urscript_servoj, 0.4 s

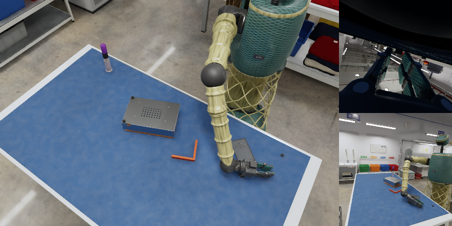R joints 99 -1 22 77 65 -62 30, 733 198 790, -26 94 -24, -96 -27 0, 27. Torso joints 649. Base. Camera 1462 -102 2132, -56 -20 -81, -32 95 -1
servoj([1.7305, -0.0245, 0.3859, 1.3445, 1.1296, -1.0900, 0.5201])
rq_move(194)
set_torso([0.649])
set_base([0.000, 0.000, 0.0000])

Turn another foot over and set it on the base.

servoj([1.7327, -0.0268, 0.3843, 1.3477, 1.1300, -1.0821, 0.5185])
rq_move(233)
set_base([0.000, 0.000, 0.0001])
